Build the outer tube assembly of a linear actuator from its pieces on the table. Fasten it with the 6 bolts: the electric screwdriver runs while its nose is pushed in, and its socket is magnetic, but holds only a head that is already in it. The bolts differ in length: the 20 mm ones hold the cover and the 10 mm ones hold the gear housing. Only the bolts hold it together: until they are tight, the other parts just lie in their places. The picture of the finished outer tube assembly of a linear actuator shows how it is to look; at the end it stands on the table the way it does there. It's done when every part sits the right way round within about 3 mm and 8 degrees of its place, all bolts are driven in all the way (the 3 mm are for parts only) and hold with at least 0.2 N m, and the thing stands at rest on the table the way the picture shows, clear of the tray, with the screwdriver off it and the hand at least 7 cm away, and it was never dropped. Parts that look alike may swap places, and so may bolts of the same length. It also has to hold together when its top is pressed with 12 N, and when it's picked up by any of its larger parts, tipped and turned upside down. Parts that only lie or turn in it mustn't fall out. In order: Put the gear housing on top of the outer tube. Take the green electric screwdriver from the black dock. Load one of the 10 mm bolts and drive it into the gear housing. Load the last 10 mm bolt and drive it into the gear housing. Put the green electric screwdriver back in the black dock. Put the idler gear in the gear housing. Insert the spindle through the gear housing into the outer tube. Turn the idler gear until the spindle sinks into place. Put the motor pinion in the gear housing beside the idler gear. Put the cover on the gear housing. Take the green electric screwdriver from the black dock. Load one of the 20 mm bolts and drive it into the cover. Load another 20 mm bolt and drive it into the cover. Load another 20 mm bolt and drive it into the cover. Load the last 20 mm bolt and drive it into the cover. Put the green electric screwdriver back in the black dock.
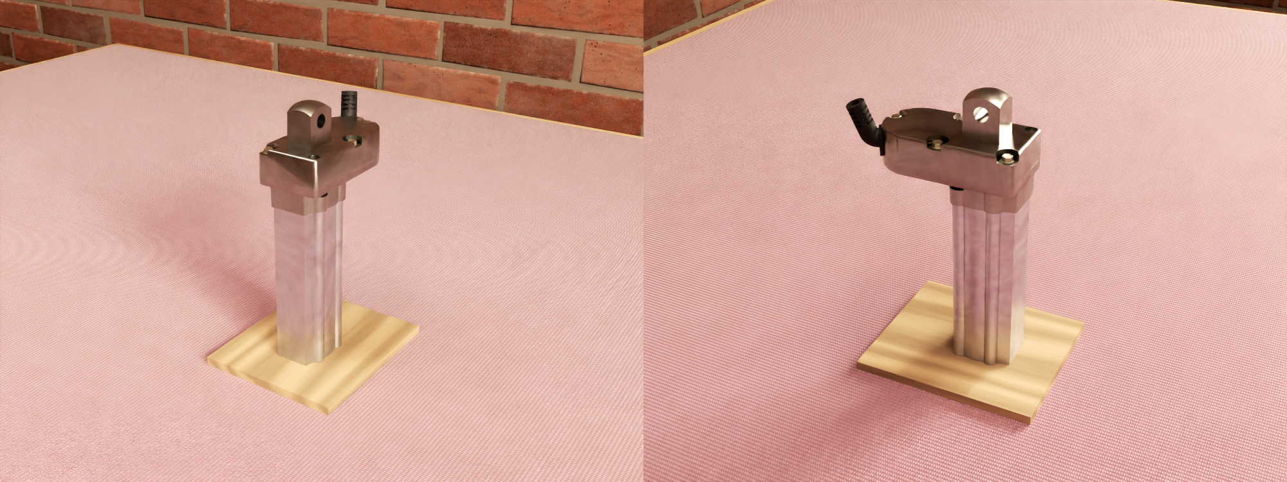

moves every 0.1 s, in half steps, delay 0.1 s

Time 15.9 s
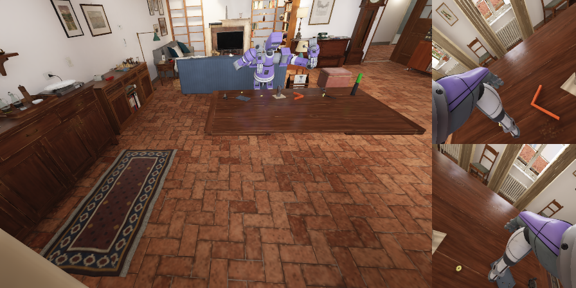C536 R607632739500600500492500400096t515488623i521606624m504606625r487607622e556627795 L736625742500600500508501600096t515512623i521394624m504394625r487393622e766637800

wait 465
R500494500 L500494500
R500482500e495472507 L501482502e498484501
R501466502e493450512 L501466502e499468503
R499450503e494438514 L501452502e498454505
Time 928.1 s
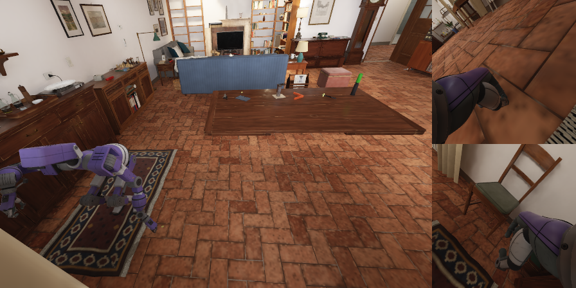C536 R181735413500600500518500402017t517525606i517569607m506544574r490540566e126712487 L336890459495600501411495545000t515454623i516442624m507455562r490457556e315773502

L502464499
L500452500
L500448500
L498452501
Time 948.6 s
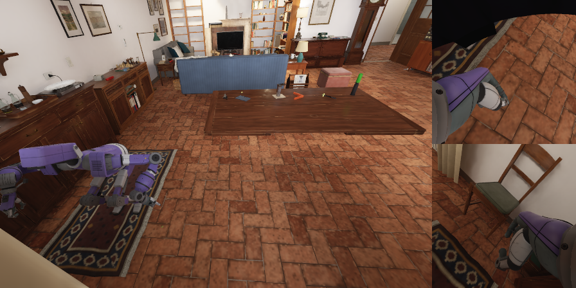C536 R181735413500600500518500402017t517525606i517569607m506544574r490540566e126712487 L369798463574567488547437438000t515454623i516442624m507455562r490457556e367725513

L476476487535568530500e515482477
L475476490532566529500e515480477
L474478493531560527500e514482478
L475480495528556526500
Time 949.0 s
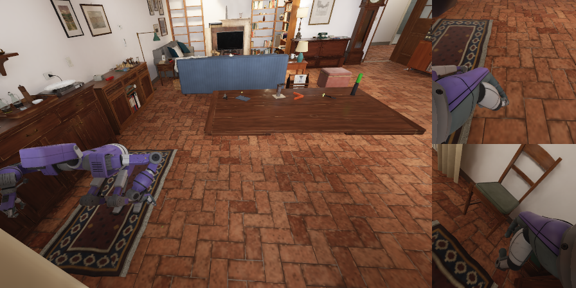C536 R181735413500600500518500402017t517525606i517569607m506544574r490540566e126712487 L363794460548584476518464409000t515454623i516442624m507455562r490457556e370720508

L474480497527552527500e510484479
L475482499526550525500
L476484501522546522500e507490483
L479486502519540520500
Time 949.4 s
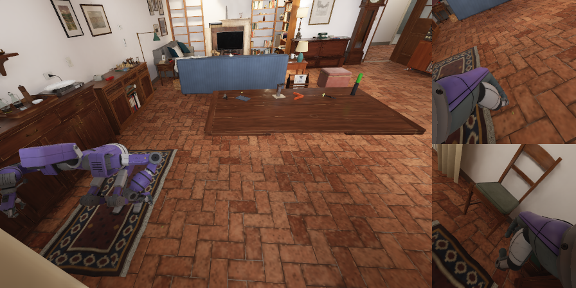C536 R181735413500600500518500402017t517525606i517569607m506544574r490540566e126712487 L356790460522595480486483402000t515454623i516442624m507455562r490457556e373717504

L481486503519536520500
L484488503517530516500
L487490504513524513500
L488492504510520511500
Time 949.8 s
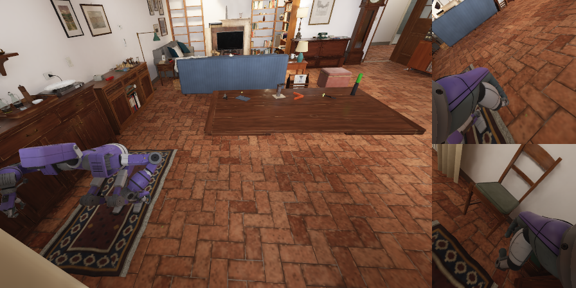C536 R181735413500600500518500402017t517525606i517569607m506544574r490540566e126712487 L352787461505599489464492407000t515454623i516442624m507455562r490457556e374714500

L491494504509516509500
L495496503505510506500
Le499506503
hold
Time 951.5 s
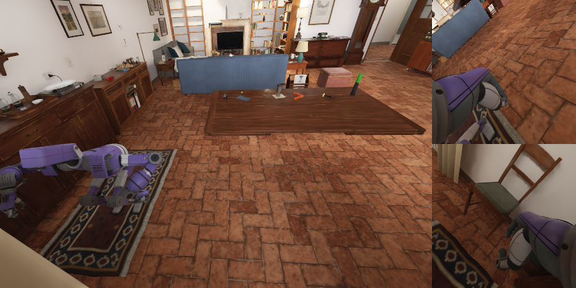C536 R181735413500600500518500402017t517525606i517569607m506544574r490540566e126712487 L350786462498600494455494411000t515454623i516442624m507455562r490457556e374714500

L494518496501500502500t500504500i500499500m500501503r500501503e508486476
L488536493500500504500t500516502i499493501m499501507r500501505e513478454
L482558491500500504500t500521501i499489501r500500507
L485574492500500504500m500500505r500501506
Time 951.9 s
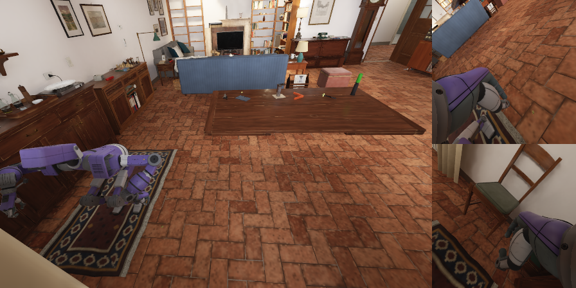C536 R181735413500600500518500402017t517525606i517569607m506544574r490540566e126712487 L348792460497600494455493411000t515462624i516438625m506456567r490458560e376712494

L496578497498500501500m500500502r500501505e502474396
L509572505499500498500t500504500m500500502e494466385
L515554508501500497500m500500502
L515534508501500497500m500500502e490486438
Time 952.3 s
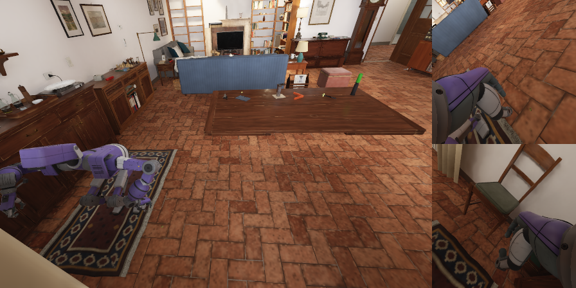C536 R181735413500600500518500402017t517525606i517569607m506544574r490540566e126712487 L348808460497600494455494411017t515475624i515431625m506456571r490459566e377706472

L509516505m500500502
Lm500500502
L500500500500500500500m500500502
hold
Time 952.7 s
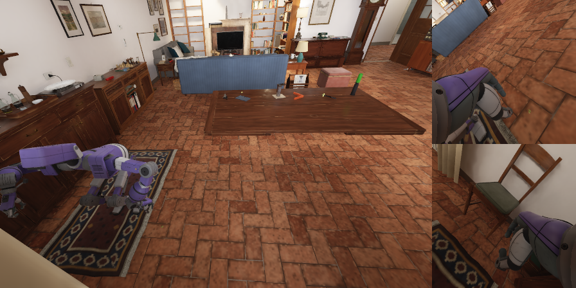C536 R181735413500600500518500402017t517525606i517569607m506544574r490540566e126712487 L349811461498600495455494411017t515476624i515431625m506457573r490459566e375704464

L500500500
hold
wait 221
B503504500
B509511500
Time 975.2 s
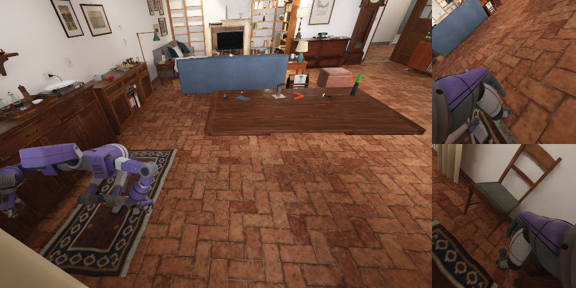C536 R181735413500600500518500402017t517525606i517569607m506544574r490540566e126712487 L349811461498600494455494411017t515476624i515431625m506457574r490459566e375704463

B516519500
B522526500
B524529500
B523528500
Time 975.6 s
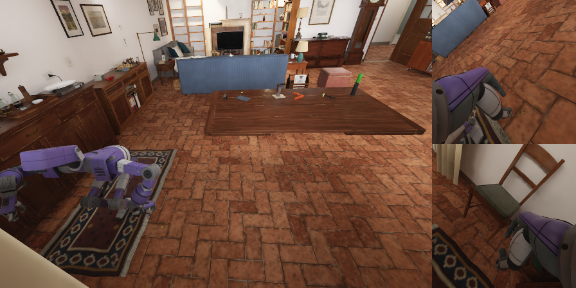C536 R188735407500600500518500402017t517525606i517569607m506544574r490540566e133712481 L356811455498600494455494411017t515476624i515431625m506457574r490459566e382704457

B520523500
B513516500
B506507500
hold
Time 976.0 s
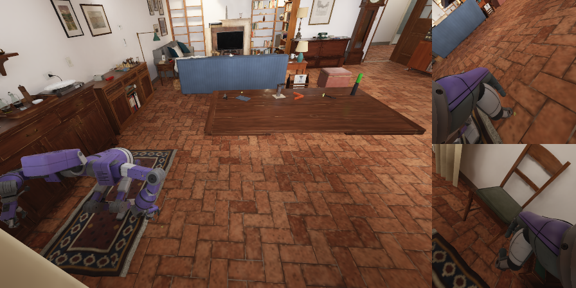C536 R198735397500600500518500402017t517525606i517569607m506544574r490540566e142712471 L366811445498600495455494411017t515476624i515431625m506457574r490459566e392704448

hold
hold
hold
hold
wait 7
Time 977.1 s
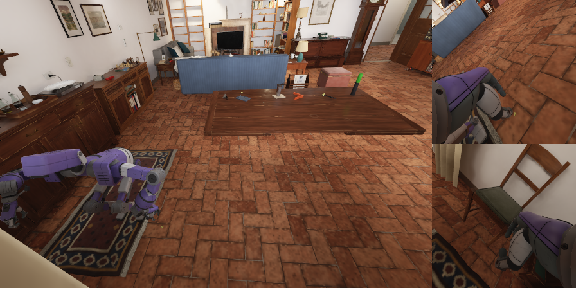C536 R198735397500600500518500402017t517525606i517569607m506544574r490540566e142712471 L366811445498600494455494411017t515476624i515431625m506457574r490459566e392704448

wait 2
Lt500501500i500498500
Lt499509502i499488502
Lt500522502i500475501
Lt500530499i500470498
Lt501527497i501476496
hold
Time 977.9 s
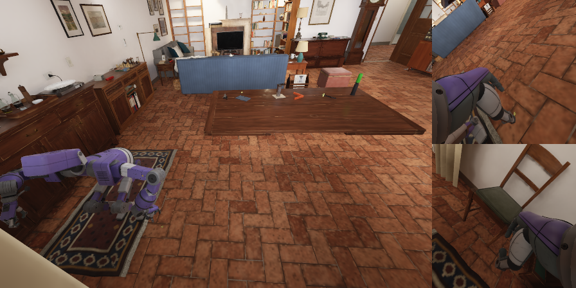C536 R198735397500600500518500402017t517525606i517569607m506544574r490540566e142712471 L366811445498600494455494411049t515496626i515407627m506456574r490459566e392704448

hold
Li500499500
hold
hold
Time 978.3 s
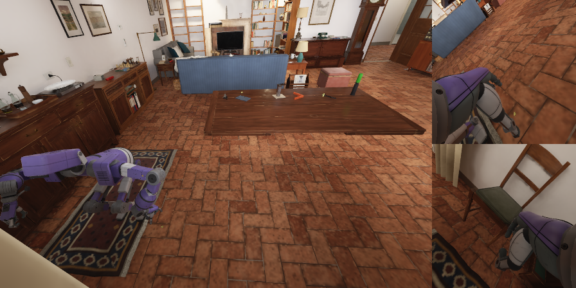C536 R198735397500600500518500402017t517525606i517569607m506544574r490540566e142712471 L366811445498600494455494411072t515512623i515394623m506456574r490459566e392704448

hold
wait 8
L502500499499498498500
L504500500498494496500
L509502500496492496500
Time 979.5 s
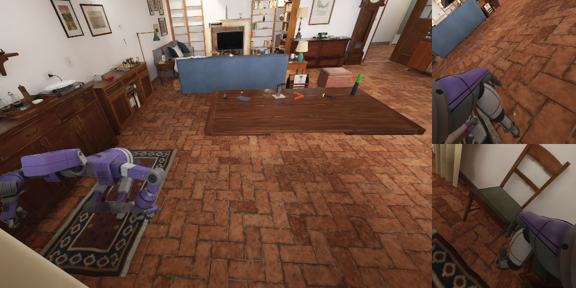C536 R198735397500600500518500402017t517525606i517569607m506544574r490540566e142712471 L366811445498600494455494411072t515512623i515394624m506456574r490459566e392704448

L513502498494488492500
L517504498489482487500
L520504499488478486500
L524504499488472484500
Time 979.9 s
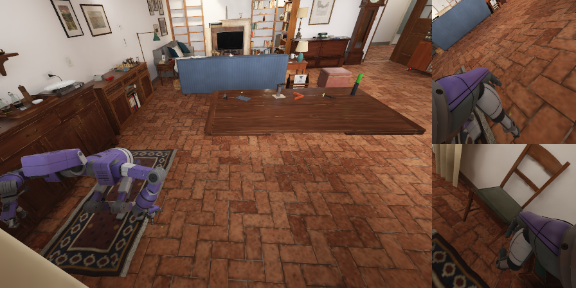C536 R198735397500600500518500402017t517525606i517569607m506544574r490540566e142712471 L369811445505599490463492407072t515512623i515394624m506456574r490459566e392705450

L529504499486470480500
L530504501482466478500
L531504505480460477500
L535504507479456475500
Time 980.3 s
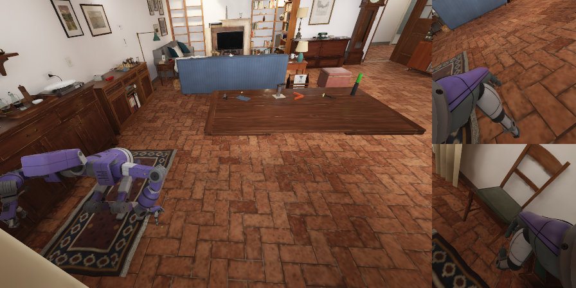C536 R198735397500600500518500402017t517525606i517569607m506544574r490540566e142712471 L375812445522596482483486402072t515512623i515394624m506456574r490459566e393706454

L538504510478454473500
L538504513477450471500e502512535
L536506518473446469500
L535506521473444469500e499514538
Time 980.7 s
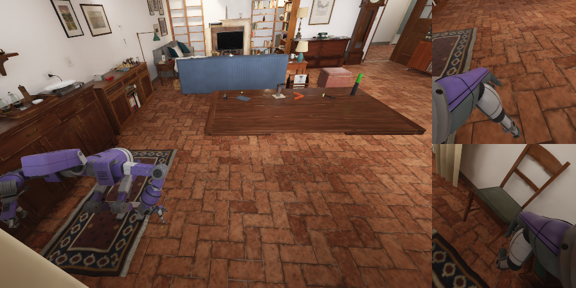C536 R198735397500600500518500402017t517525606i517569607m506544574r490540566e142712471 L384813447547586479513470405072t515512623i515394624m506456574r490459566e394708462

L535508525471440468500
L532510529468436467500e496520546
L528510533468434467500e495520545
L525512537468432467500e492522546
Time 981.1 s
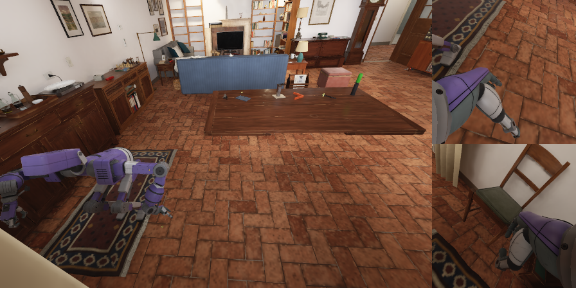C536 R198735397500600500518500402017t517525606i517569607m506544574r490540566e142712471 L392814452573568490541445427072t515512623i515394624m506456574r490459566e393711471

L520514541465428466500e489524550
L515518544464428464500e488524548
L511522544464428464500e485528547
L504524545463428465500e483528546
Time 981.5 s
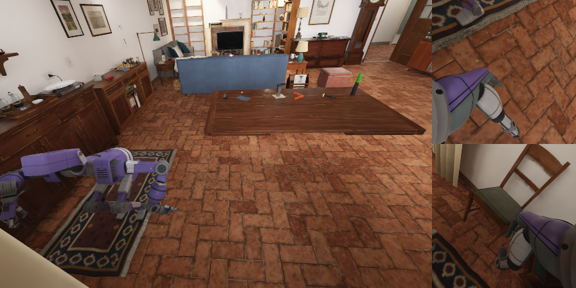C536 R198735397500600500518500402017t517525606i517569607m506544574r490540566e142712471 L397816462586548518551420469072t515512623i515394624m506456574r490459566e391716481

L498528546461426466500e479528548
L492532546461424466500e477532547
L485534543461424466500e475534544
L480538541461424466500e472534543
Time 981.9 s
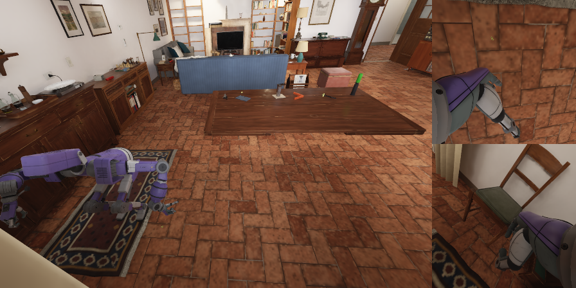C536 R198735397500600500518500402017t517525606i517569607m506544574r490540566e142712471 L397821473577536553532407517072t515512623i515394624m506456574r490459566e386723491

L475542539459426467500e468534540
L472542534459428467500e466534539
L468544529459428467500e462536536
L464546527460430468500e463536534
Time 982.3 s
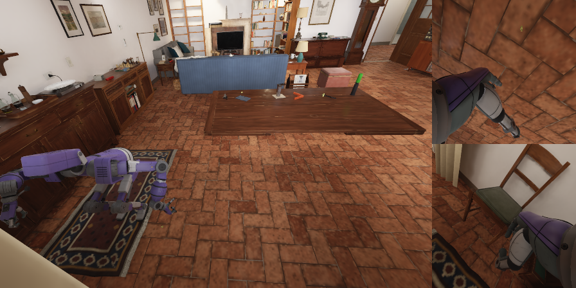C536 R198735397500600500518500402017t517525606i517569607m506544574r490540566e142712471 L391830482549539578488414550072t515512623i515394624m506456574r490459566e380731499

L461546521460432468500e461536530
L460544518461434470500e461534528
L461544515461434470500e457534526
L459544511462436472500e456534524
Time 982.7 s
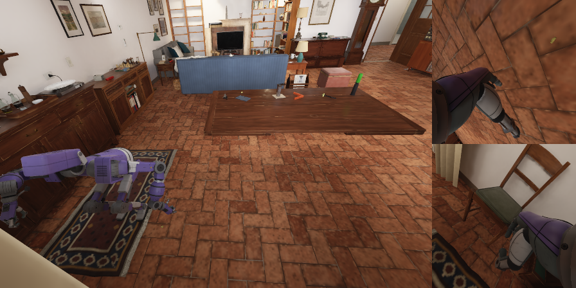C536 R198735397500600500518500402017t517525606i517569607m506544574r490540566e142712471 L381840487518555582443438554072t515512623i515394624m506456574r490459566e371738506

L457542508463438474500e456532519
L458540505464440473500e455530518
L458536501465444475500e456530515
L458534501466448477500e458528514
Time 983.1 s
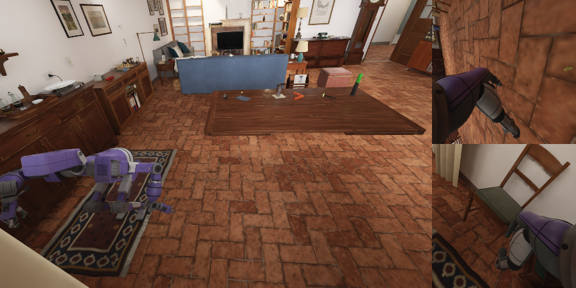C536 R198735397500600500518500402017t517525606i517569607m506544574r490540566e142712471 L372850488496574567412466533072t515512623i515394624m506456574r490459566e362745510

L459530498468450476500e459526511
L459528498469452477500e458524510
L462524494471456481500e461522506
L463522494471458483500e462520505
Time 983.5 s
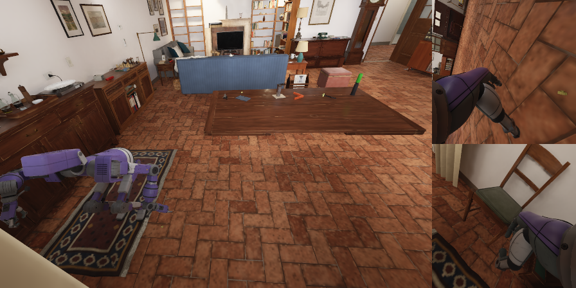C536 R198735397500600500518500402017t517525606i517569607m506544574r490540566e142712471 L363857487489589545401486503072t515512623i515394624m506456574r490459566e353751512

L464520495473460482500e464520504
L465516493476464483500e466518503
L468514494478468486500e467516501
L471512494479470488500e470512502
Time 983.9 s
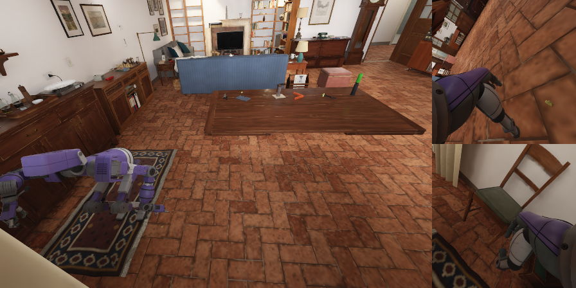C536 R198735397500600500518500402017t517525606i517569607m506544574r490540566e142712471 L355862485491597523403497475072t515512623i515394624m506456574r490459566e345755513

L474510493481474489500
L477508494485476492500e478512500
L479506495488480493500
L483504497489484492500e486506498
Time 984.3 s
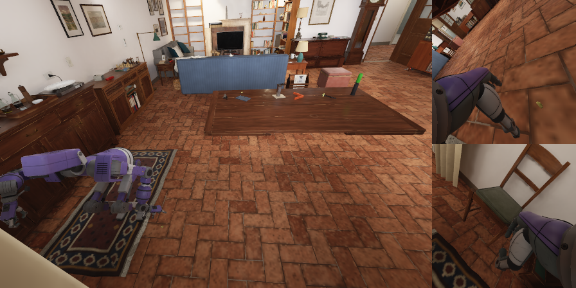C536 R198735397500600500518500402017t517525606i517569607m506544574r490540566e142712471 L350864483496599509409500458072t515512623i515394624m506456574r490459566e339758513

L486504498490488494500
L489504496494490496500
L494502496495494498500
L497500499497498499500
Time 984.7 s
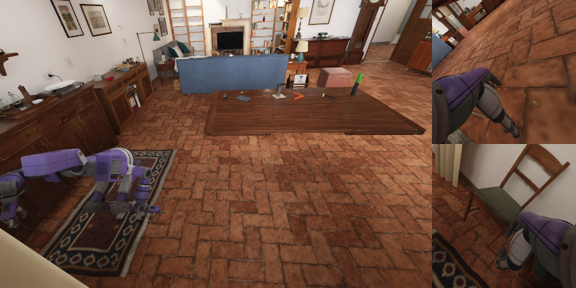C536 R198735397500600500518500402017t517525606i517569607m506544574r490540566e142712471 L346865482500600501415500447072t515512623i515394624m506456574r490459566e335759513

hold
L500500500
hold
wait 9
L500508500t500491501i500504501
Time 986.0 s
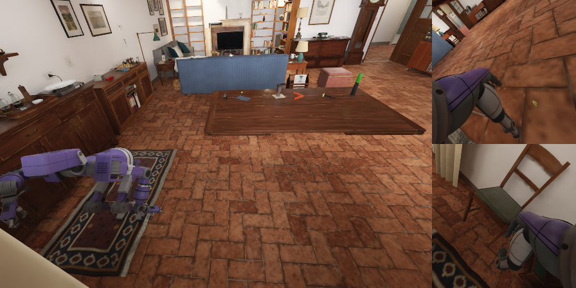C536 R198735397500600500518500402017t517525606i517569607m506544574r490540566e142712471 L346865481501600499415500447072t515512623i515394624m506456574r490459566e335759513

L501524497e500514482
L502544495t500492501i500504501
L505568493t500494500i500507500
L505574491t500494500i500507500
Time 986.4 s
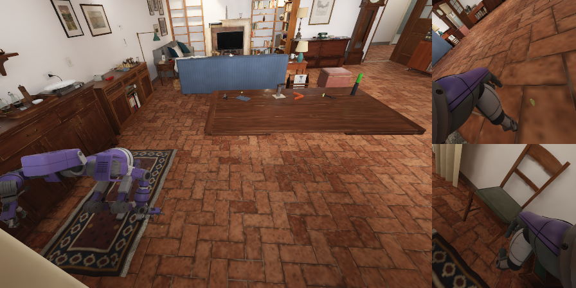C536 R198735397500600500518500402017t517525606i517569607m506544574r490540566e142712471 L346872481501600499415500447060t515503624i515399625m506456574r490459566e334762510

L505564491t500495500i500506500
L502542495t500495498i500506499
L501520497500498500500t500494493i500507496
Li500507493
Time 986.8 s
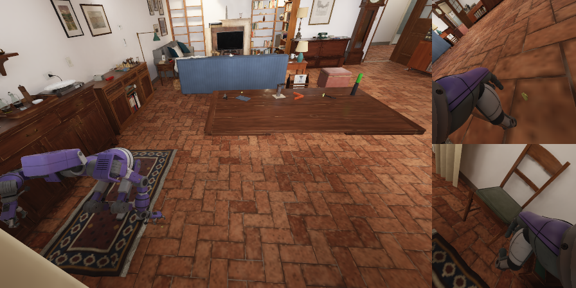C536 R198735397500600500518500402017t517525606i517569607m506544574r490540566e142712471 L347884479500600499415500447048t516496623i515409625m506456574r490459566e330769499

Lt499497494i499505492
Lt500495491i500504492
Lt500494491i500504492
Lt501494492i501505493
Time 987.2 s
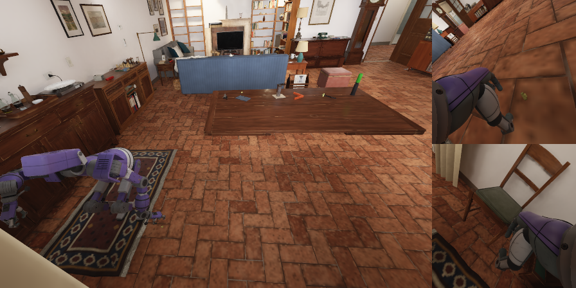C536 R198735397500600500518500402017t517525606i517569607m506544574r490540566e142712471 L347884479500600499416500446037t516489613i515417615m506456574r490459566e330770498

Lt501495495i501505494
Lt501495497i501505497
Lt500496499i500504499
Lt500495500i500505500
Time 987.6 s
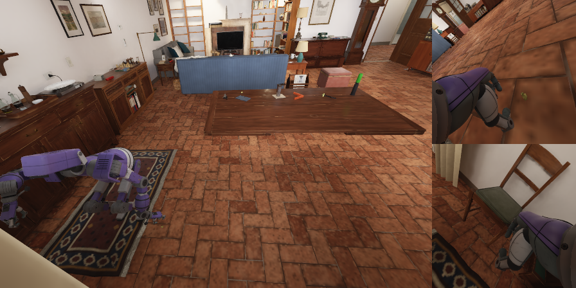C536 R198735397500600500518500402017t517525606i517569607m506544574r490540566e142712471 L347884479500600500416500446027t517482607i516424608m506456574r490459566e330770498

Lt500496500i500505500
Li501505500
Li501505500
Lt501499500i501505500
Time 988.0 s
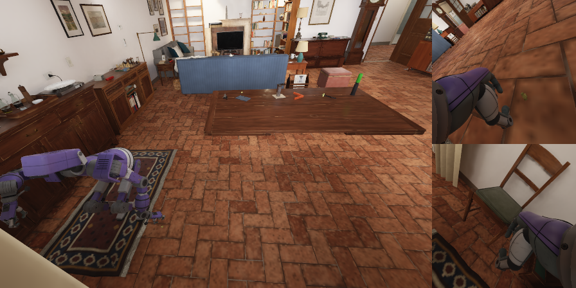C536 R198735397500600500518500402017t517525606i517569607m506544574r490540566e142712471 L347884479500600500416500446020t516478607i517430608m506456574r490459566e330770498

Lt500499500i500505500
Lt500496500i500505500
Lt500496500i500505500
Lt501496500i501505500
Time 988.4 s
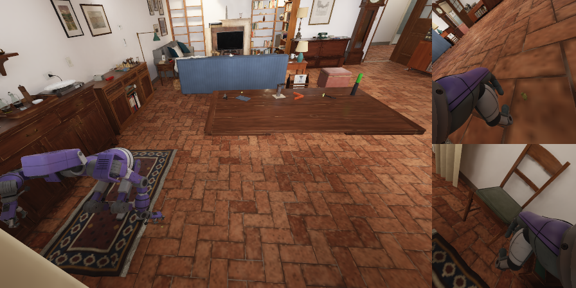C536 R198735397500600500518500402017t517525606i517569607m506544574r490540566e142712471 L347884479500600500416500446014t517475607i518436608m506456574r490459566e330770498

Lt501496500i501505500
Lt501496500i501505500
Lt500496500i500504500
Lt500496500
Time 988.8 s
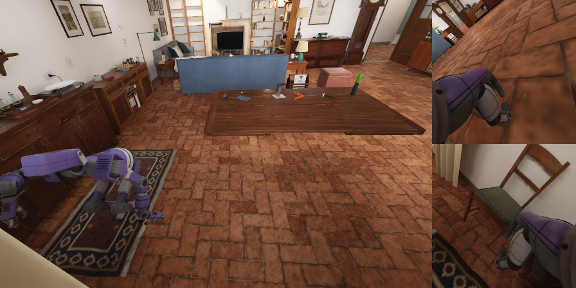C536 R198735397500600500518500402017t517525606i517569607m506544574r490540566e142712471 L347884479500600500416500446006t518470607i519442608m506456574r490459566e330770498

Lt500496500
Lt500496500
Lt500496500
Lt500500499i500502499
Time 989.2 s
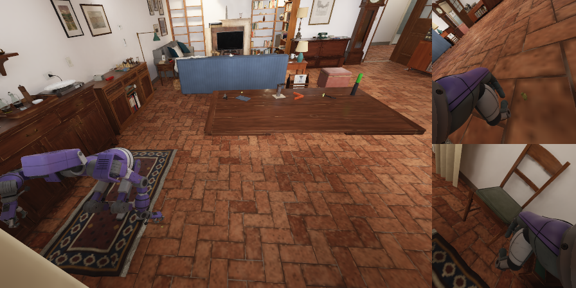C536 R198735397500600500518500402017t517525606i517569607m506544574r490540566e142712471 L347884479500600500416500446001t518466607i518443608m506456574r490459566e330770498

Lt500496497i501506497m500500498r500500498
Lt501492495i502509495m500500497r500500497
Lt501491495i502508495m500500497
Lt500501502i499495502m500500502r500501502
Li499494503
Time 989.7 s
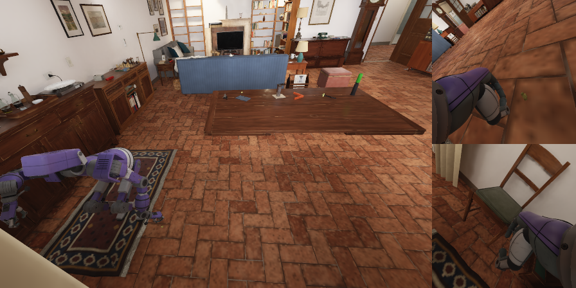C536 R198735397500600500518500402017t517525606i517569607m506544574r490540566e142712471 L347884479500600500416500446000t518460604i520449605m507456571r490459563e330770498

hold
Li499498501
hold
hold
hold
